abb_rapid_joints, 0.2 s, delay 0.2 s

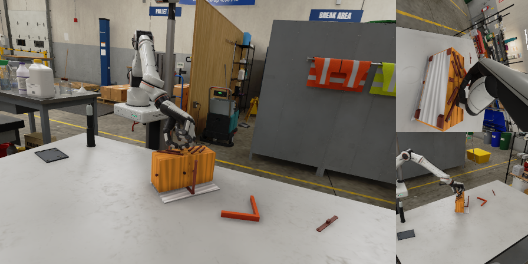R joints -53 45 77 -114 -38 66, 462 683 162, 39 27 -88, -57 82 0, 0, tips 24 55 154, 26 77 156, 9 62 100, -14 57 90, -30 56 81. Torso joints 534. Base. Camera 1133 1188 503, -81 -51 -30, -55 83 10
MoveAbsJ [-52.6,44.6,77.5,-113.7,-38.4,65.9], vmax, fine, tool0;
g_MoveTo 0.0;
Set_thumb [24.3,55.3,154.4];
Set_index [26.4,76.9,156.2];
Set_middle [8.7,61.7,100.2];
Set_ring [-13.7,57.3,89.8];
Set_little [-29.8,56.1,80.7];
Set_torso [534.1];
Set_base [0.0,0.0,0.0];

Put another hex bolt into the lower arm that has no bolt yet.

MoveAbsJ [-52.6,45.0,77.3,-113.5,-38.3,65.7], vmax, fine, tool0;
Set_thumb [24.4,56.0,153.9];
Set_index [26.5,76.3,155.8];
Set_middle [8.6,61.7,100.1];
Set_ring [-13.7,57.4,89.8];
Set_little [-29.4,56.1,81.2];
Set_base [0.0,-0.1,0.0];
